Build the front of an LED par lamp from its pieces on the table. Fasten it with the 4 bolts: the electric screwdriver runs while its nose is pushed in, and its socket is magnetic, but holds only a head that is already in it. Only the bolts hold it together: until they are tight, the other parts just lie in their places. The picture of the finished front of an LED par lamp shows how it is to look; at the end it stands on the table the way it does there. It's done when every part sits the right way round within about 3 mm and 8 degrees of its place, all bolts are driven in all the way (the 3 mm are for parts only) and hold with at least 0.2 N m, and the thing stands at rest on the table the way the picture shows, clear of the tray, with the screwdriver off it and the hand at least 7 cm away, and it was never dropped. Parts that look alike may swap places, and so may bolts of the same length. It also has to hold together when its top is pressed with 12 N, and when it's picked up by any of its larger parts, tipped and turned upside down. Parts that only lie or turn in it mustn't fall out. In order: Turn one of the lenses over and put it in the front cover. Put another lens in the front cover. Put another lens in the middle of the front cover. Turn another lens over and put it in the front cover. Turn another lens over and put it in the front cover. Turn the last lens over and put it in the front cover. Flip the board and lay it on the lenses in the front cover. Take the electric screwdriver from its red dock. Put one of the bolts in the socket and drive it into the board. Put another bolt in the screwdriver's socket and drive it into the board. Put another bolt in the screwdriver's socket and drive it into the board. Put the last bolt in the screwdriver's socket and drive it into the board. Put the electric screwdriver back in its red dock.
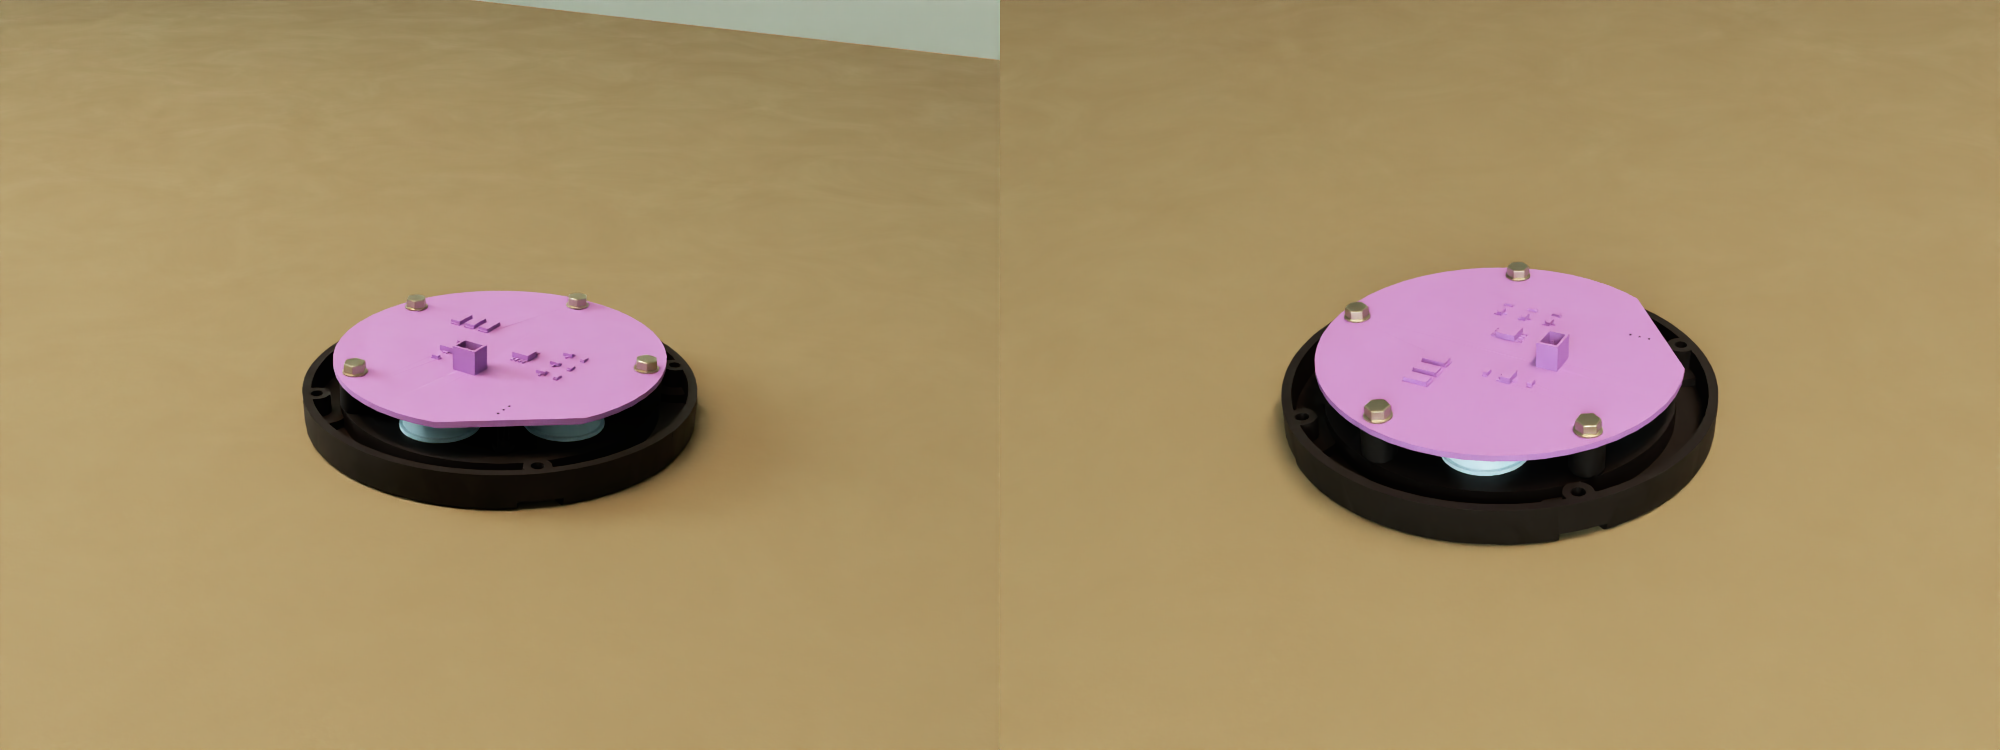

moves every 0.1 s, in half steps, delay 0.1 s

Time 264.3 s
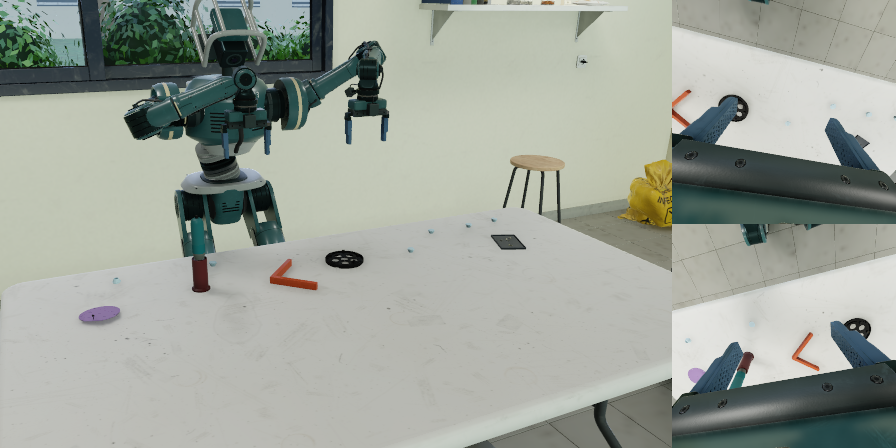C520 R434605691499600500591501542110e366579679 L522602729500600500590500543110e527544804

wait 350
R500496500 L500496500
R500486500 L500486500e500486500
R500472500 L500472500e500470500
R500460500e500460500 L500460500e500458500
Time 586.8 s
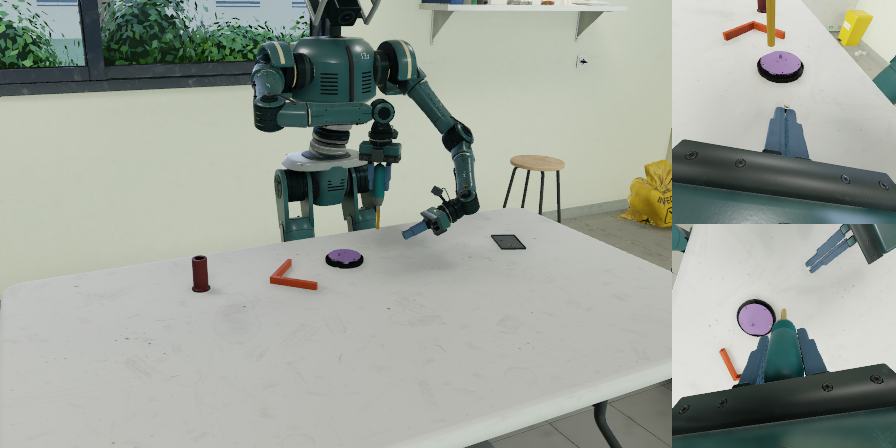C520 R529623675500600500597500474033e454570669 L547663685411540478481512597002e599606765

R510508514 L432494476512490529500
R506508508 L458494482508494520500
R504504506 L478496491505496510500
L490498497
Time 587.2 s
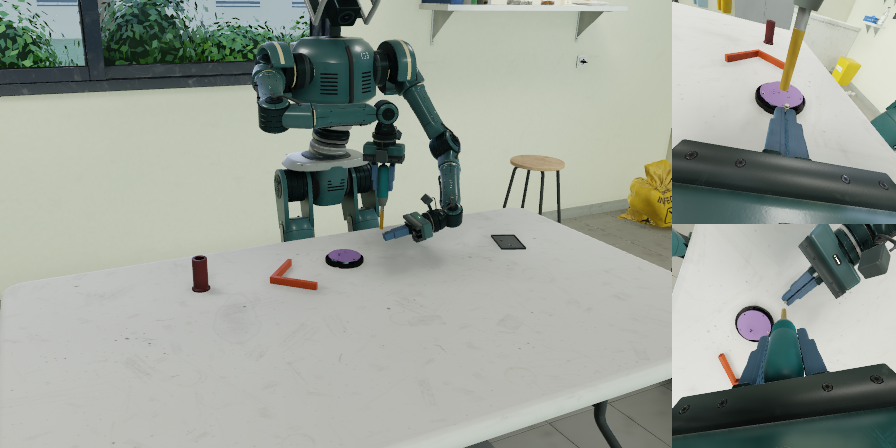C520 R531625678500600500597500474033e457571670 L534662680406523474473499596002e588612760

hold
hold
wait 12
R501500503
R503504505
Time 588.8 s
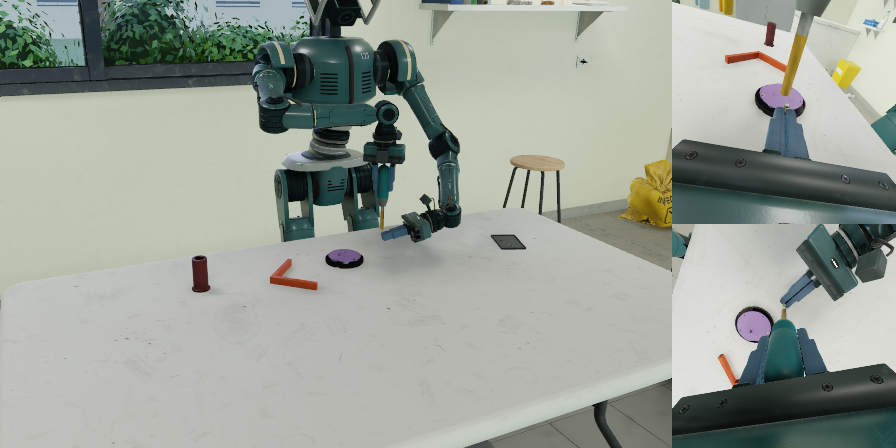C520 R532625678500600500597500474033e457571670 L534662680406523474473499596002e588612760

R504506508
R504506508
R503504505
R501502504
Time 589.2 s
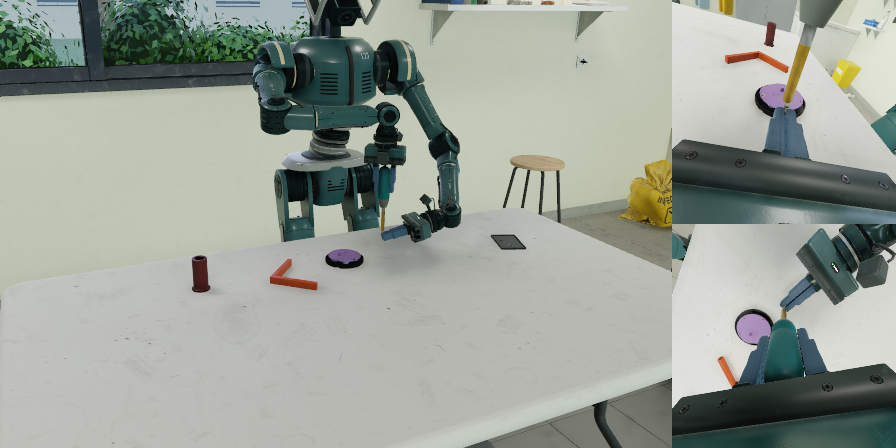C520 R532627680500600500597500474033e458572670 L534662680406523474473499596002e588612760

hold
hold
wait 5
R500502500
R500504500
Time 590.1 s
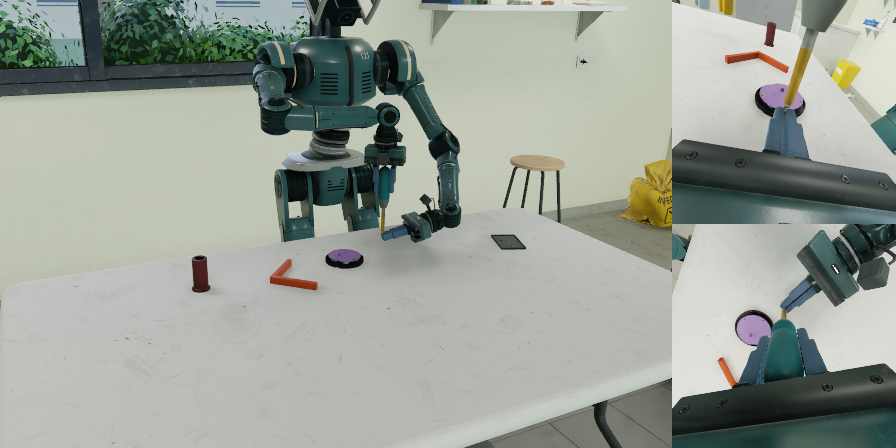C520 R532627680500600500597500474033e458572670 L534662680406523474473499596002e588612760

R500504500
R500502500500504500500
R500502500500518500500
R500500500500532500500
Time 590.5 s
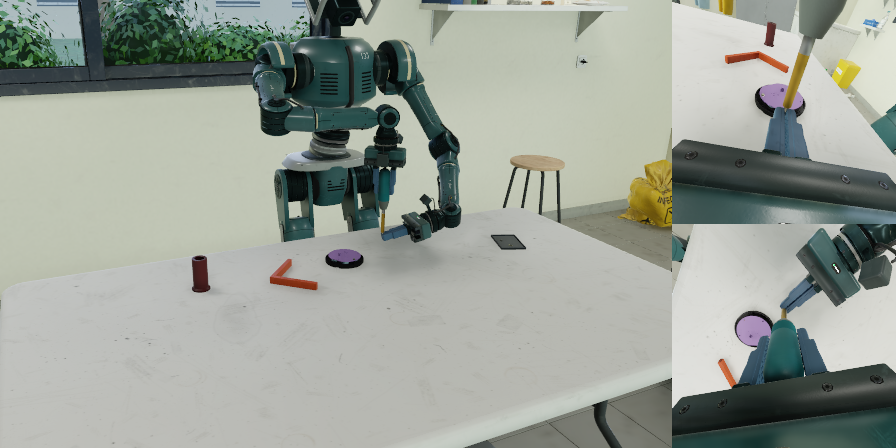C520 R532628680500600500596500471033e458573670 L534662680406523474473499596001e588612760

R500498500500536500500
R500498500500536500500
R500498500500538500500
R500498500500538500500
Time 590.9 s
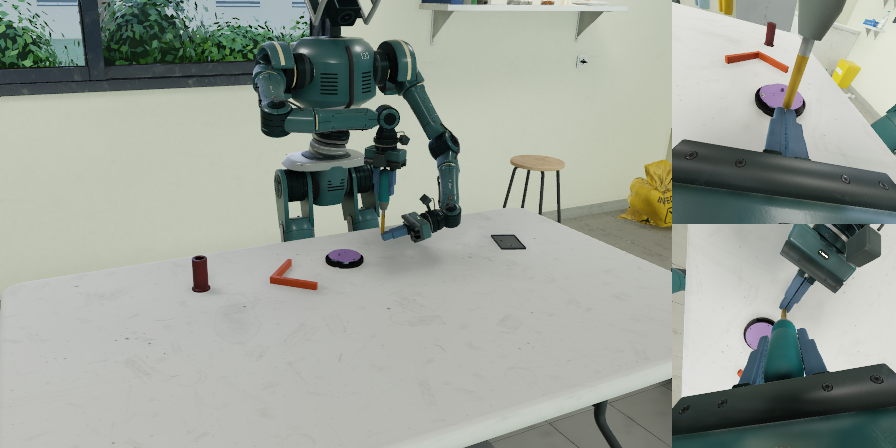C520 R532628680500600500585500447033e458574671 L534662680406523474473499596001e588612760

R500498500500536500500
R500498500500536500500
R500498500500536500500
R500498500500536500500
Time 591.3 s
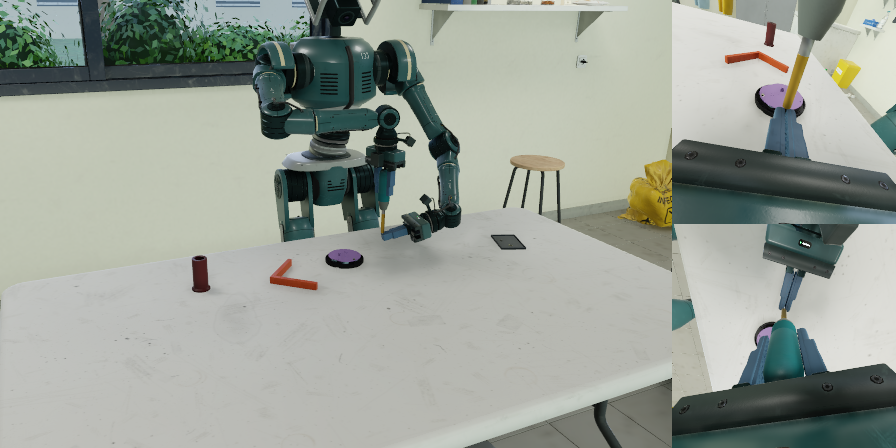C520 R532628680500600501567501425033e458575671 L534662680406523474473499596001e588612760

R500498500500538500500
R500498500500538500500
R500498500500536500500
R500498500498536499500
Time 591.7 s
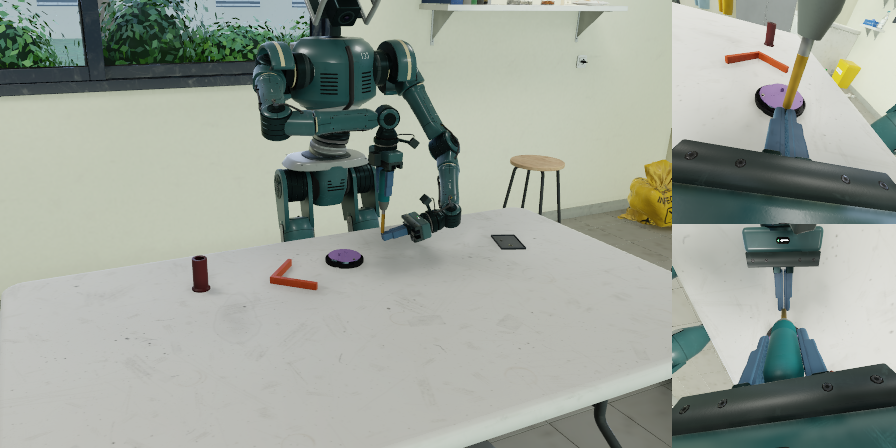C520 R532628680500600501543501410033e458576671 L534662680406523474473499596002e588612760

R500500500498536499500
R500500500500536500500
R501500498500536500500
R500500500498532499500
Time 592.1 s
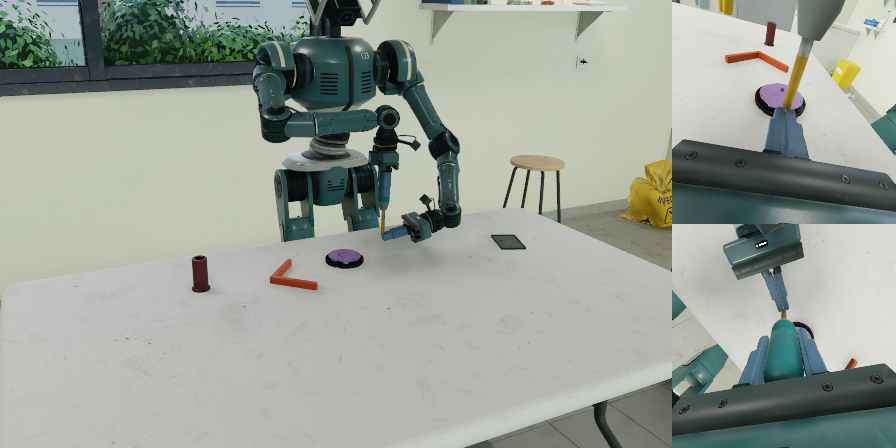C520 R532629680500600501517501402033e458578672 L534662680406523474473499596001e588612760

R500500500498518499500
hold
hold
hold
Re502478492
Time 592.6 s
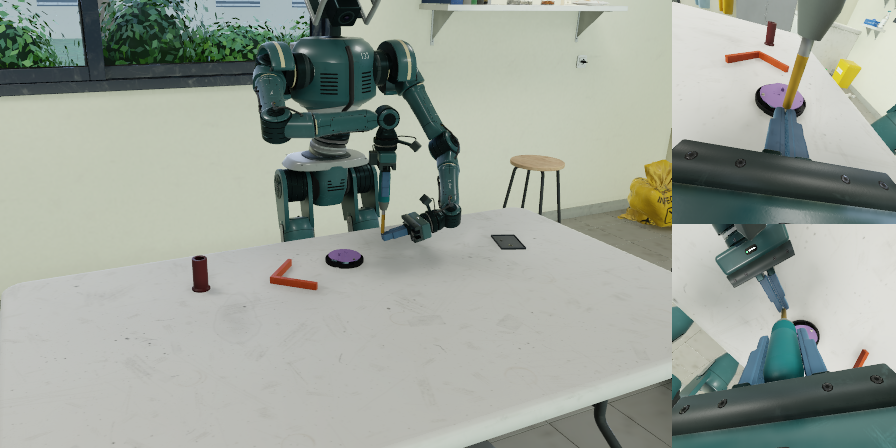C520 R533629680500600501506501400033e458578672 L534662680406524474473499596002e588612760

hold
hold
hold
hold
L500498500499500502514
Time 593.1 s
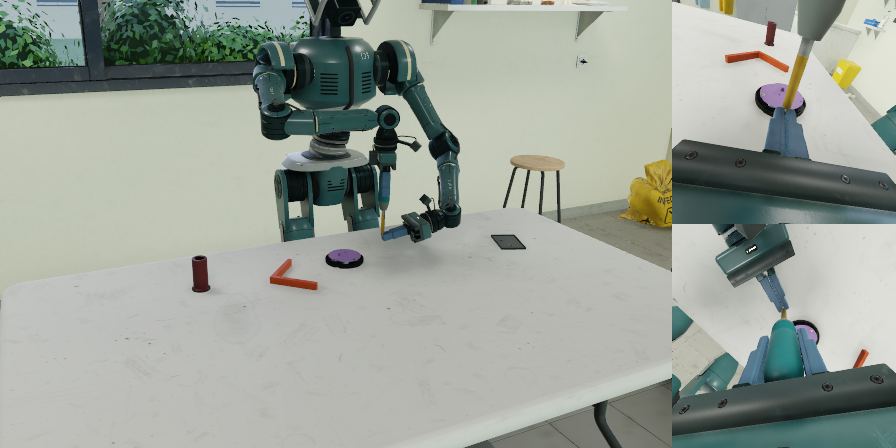C520 R533629680500600501506501400033e458576671 L534662680406524474473499596002e588612760

L500498500499500502508
hold
hold
R500496500
R498494499500488500500
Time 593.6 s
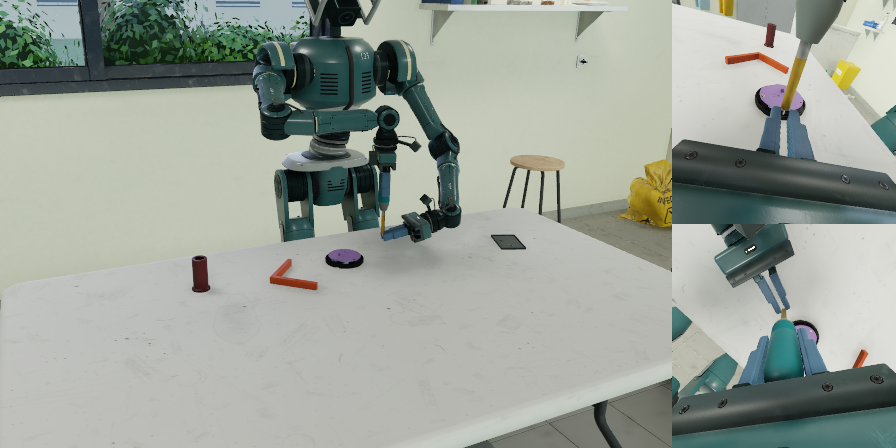C520 R533629680500600500506500400033e458576671 L534662680406523474473499596009e588612760

R496490499500474500500 L500502500500500500514
R484490499500468500500 L494502498501500498500
R471490499500468500500 L487502496500500494500
R451498501500468500500 L473504491502502488500
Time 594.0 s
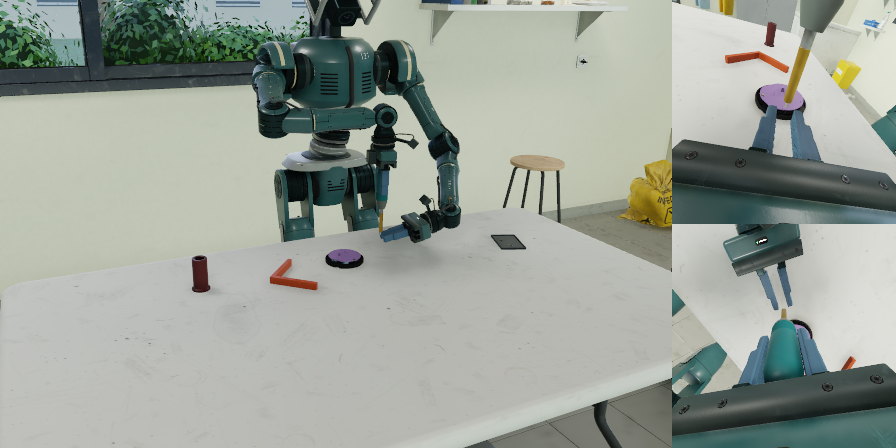C520 R530627680500600500524500403033e457574671 L533662680406524474473499596023e587612760

R434508502500466500500 L460508487505500485500
R418520505499466502500 L447510483506500481500
R416526506501468503500 L442512479506500477500
R424530507502468501500 L444512479505500478500
